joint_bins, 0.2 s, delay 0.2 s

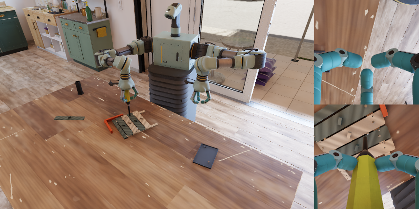R joints 88 28 -78 100 -136 126 26, 497 -115 161, 1 -1 -100, -100 -1 -1, 25, tips 0 -22 133, 17 10 132, -16 10 132. L joints 112 64 -106 130 -113 105 -121, 369 296 173, 0 0 -100, -88 -47 0, 15, tips 0 15 132, 13 -8 133, -14 -8 133. Torso joints 291. Base. Camera 1374 533 844, -74 -38 -56, -44 90 -3

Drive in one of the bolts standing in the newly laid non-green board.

128 128 128 128 128 128 128 18 128 129 128 128 128 128 127 127 128 128 128 128 128 128 128 128 27 128 128 128 128 128 128 128 128 128 128 128 128 128
